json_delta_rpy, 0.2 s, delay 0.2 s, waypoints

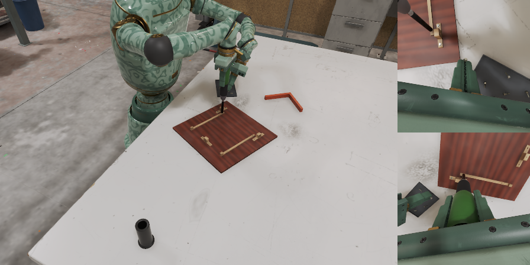R 482 -150 179, 0 0 -100, -1 -100 0, 36. L 458 -23 64, -17 -51 -84, -69 67 -27, 2. Base. Camera 815 -1074 792, -32 66 -68, 90 44 0

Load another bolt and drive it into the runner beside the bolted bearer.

{"right": {"position": {"x": 0.3, "y": 0.7, "z": -2.3}, "rotation": {"roll": 0.3, "pitch": -0.4, "yaw": 0.0}, "grip": 0.01}, "left": {"position": {"x": 11.5, "y": -25.8, "z": -3.4}, "rotation": {"roll": -2.1, "pitch": 13.0, "yaw": 16.3}, "grip": 0.00}, "base": {"forward": 0.0, "left": -0.2, "turn_left": 0.0}}
